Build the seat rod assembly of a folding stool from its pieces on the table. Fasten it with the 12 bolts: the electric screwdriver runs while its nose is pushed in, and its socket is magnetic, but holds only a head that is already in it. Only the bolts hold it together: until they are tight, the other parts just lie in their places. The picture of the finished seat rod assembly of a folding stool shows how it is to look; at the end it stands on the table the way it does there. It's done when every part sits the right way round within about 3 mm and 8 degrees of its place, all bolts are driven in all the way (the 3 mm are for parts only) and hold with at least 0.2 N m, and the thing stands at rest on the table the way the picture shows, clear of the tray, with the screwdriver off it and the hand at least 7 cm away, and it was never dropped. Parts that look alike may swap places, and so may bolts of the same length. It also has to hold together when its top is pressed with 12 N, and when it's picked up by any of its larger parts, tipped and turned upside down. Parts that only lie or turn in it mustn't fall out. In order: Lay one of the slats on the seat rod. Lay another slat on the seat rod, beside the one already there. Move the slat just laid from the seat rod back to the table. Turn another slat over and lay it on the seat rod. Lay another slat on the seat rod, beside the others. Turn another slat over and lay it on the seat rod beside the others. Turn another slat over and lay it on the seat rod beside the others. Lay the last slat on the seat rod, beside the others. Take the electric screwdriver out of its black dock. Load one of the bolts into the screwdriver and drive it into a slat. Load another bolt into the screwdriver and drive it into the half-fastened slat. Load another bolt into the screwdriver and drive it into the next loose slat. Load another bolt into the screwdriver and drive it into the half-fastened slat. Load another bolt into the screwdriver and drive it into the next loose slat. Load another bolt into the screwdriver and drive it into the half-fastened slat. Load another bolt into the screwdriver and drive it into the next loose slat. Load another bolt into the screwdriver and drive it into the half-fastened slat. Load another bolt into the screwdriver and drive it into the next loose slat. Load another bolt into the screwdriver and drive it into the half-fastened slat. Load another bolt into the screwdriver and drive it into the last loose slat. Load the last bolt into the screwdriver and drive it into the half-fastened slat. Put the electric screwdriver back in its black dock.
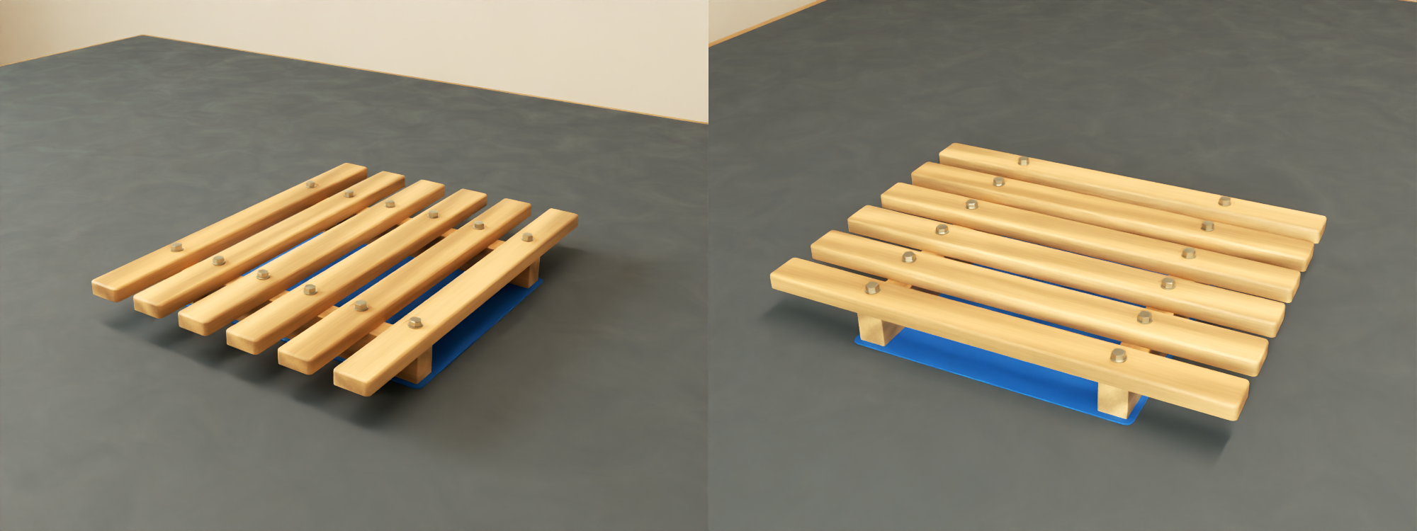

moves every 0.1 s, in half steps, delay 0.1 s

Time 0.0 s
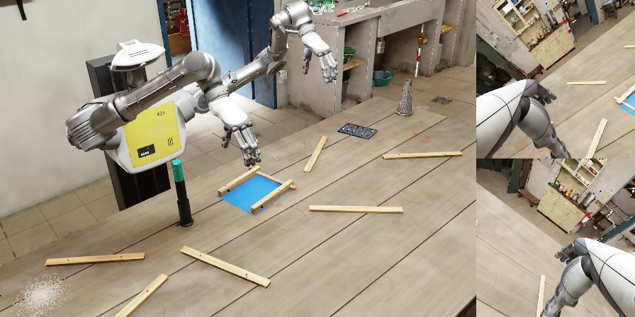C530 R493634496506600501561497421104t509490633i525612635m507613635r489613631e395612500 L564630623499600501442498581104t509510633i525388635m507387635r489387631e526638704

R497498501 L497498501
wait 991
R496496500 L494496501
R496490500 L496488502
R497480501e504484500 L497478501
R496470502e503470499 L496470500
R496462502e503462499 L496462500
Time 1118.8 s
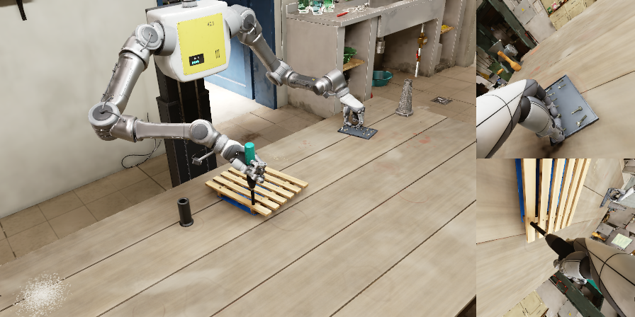C530 R503675522550538422564545562000t525580621i525584604m506548580r487546577e380640572 L617716685499600501423499564000t518460622i519438623m507453580r489456571e539675766

Lt500495498i501504498m500500498r500500498
Lt500492497i501508497m500500496r500500497
Lt500493498r500500497
R496502502498498499500 L499500502t500497499i501503499m500500497r500500497
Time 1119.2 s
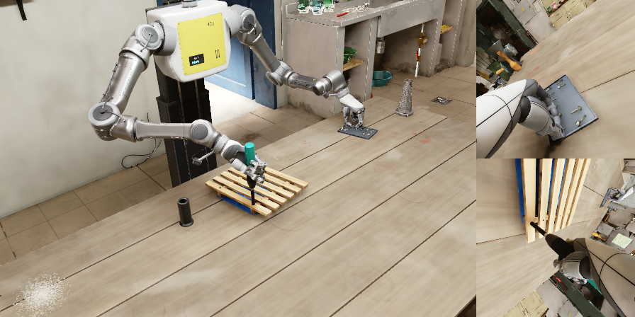C530 R503675522550538422564545562000t525580621i525584604m506548580r487546577e380640572 L616716685499600501423499564000t519457621i520442622m507453577r489456569e539675766

R498496503 Lt500497499m500500497r500500497
R498494503498496499500 Lt500495498i501505498m500500497r500500497
R500494504498494499500 Lt500494498m500500497r500500497
R500494504 Lt500494498m500500497r500499497
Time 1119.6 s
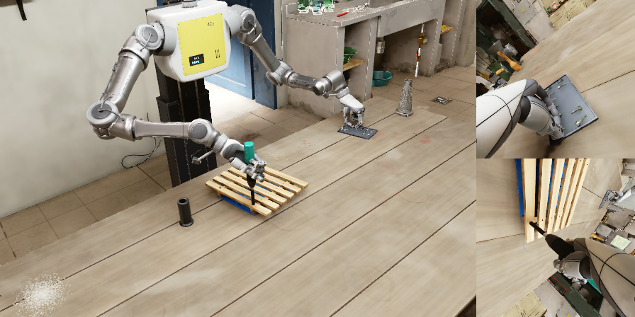C530 R503674522552537423562545564000t525580621i525584604m506548580r488546577e379638571 L617716685499600501423499564000t519457621i520442622m507453573r489456566e539675766

R501492503 Lt500495499m500500497r500499497
L499496502t500498500i500501500m500499498
R500490504 L499490502m500499501r500499500
R498488503i500494498 L499482502i500502499r500500502
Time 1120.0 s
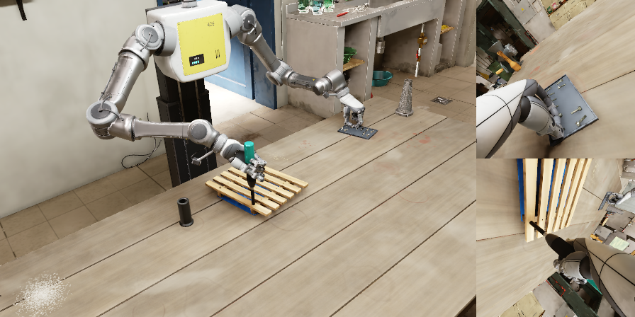C530 R504674523553536423562546564000t525580621i525584604m506548580r488546577e379638571 L616716685499600501423498564000t519456621i520442622m507453570r489455562e539675766

R494488501 L499476502t500496499i500504499m500500502
R496492500 L499472502t500495498i500505498r500500501
R499492502 L499466502t500494498i501506498m500500499r500499499
Ri499494498 L499476502t500493497i501507497
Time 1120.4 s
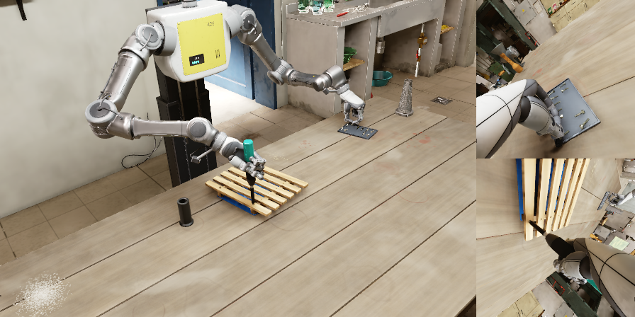C530 R503672523553536423562546564000t525580621i526584604m506548580r488546577e378637571 L616710685499600501423499564000t519456622i520443623m507453572r489455564e540674767

R499496502 L499490502t501492497m500499498r500499498
Lt501491496i502508496m500499498
Lt501491496r500500498
Lt501491496m500500498r500500498
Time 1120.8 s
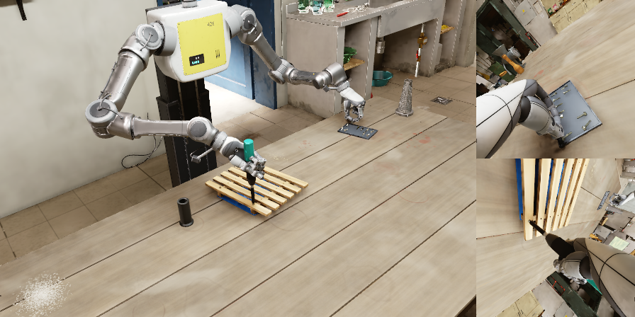C530 R504672522553536423562546564000t525580621i525584604m506548580r488546577e378637571 L617708685499600501423499564000t519456622i520443623m507452569r489454562e541673767

Ri500494498 Lt501491496
Lt501491496
Lt501491496
Lt501491496
Lt501491496
Lt501491496
Lt501491496
Lt501491496
Lt501491496
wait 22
Lt503491496
Lt503491496
Lt503491496
Lt503491496
Lt503491496
Lt503491496
Lt503491496
Lt503491496
Lt503491496
Lt503491496
Lt503491496
Lt503491496
Lt503491496
Lt503491497
Lt503491497
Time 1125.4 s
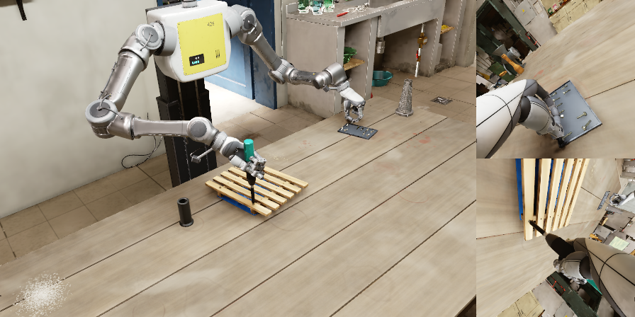C530 R503672522553536423562546564000t525580621i525584604m506548580r488546577e378637571 L617708685499600501423498564000t519456622i521443623m507452568r489454560e541673767

Lt503491497i500509495
Lt504492496
Lt503492496i501509495
Lt504491496
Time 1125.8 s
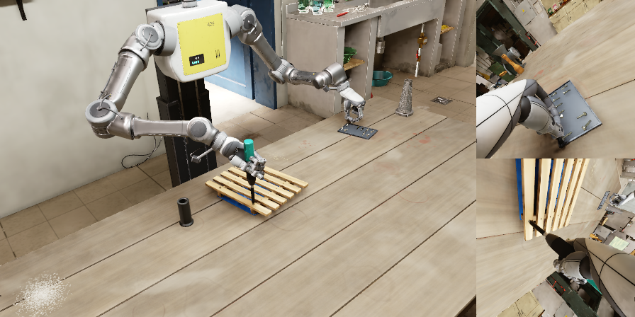C530 R503672522553536423562546564000t525580621i525584604m506548580r488546577e378637571 L617708685499600501423498564000t519455622i519443623m507452568r489454560e541673767

Lt504491496
Lt504491496
Lt504491496
Lt504491496
Lt504491496
Lt504491496
Lt504491496
Lt504491496
Lt504491496
Lt504491496
Lt504491496
Lt504491496
Lt504491496
Lt504491496
Lt504491496
Lt504491496
Lt504491496
Lt504491496
Lt504491496
Lt504491496
Lt504491496
Lt504491496
Lt504491496
Lt504491496
Lt503491496
Lt503491496
Lt503491496
Lt503491496
Lt503491496
Lt503491496
Lt503491496
Lt503491496
Lt503491496
Lt503491496
Lt503491496
Lt503491496
Lt503491496
Lt503491496
Lt503491496
R498490503 L497488501t503491496
R498482503 L498472499499500502500t503491496
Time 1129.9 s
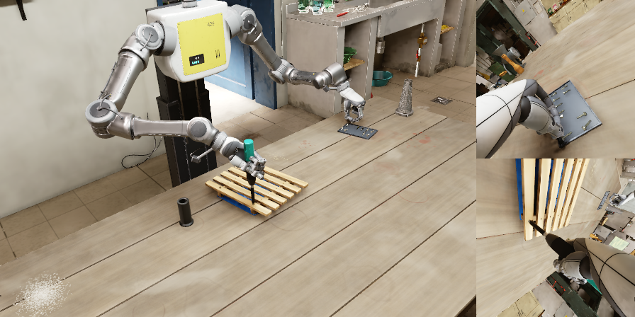C530 R503672523553536423562546564000t525580621i525584604m506548580r488546577e378637571 L616708685499600501423498564000t519455622i519443623m507452568r489454560e541673767

R500472504 L493462488493502507500t503491496
R502462508 L486460470487504516500t503491496
R514460516 L480466456483504522500t503491496
R529460526502498501500 L479474451478504526500t503491496
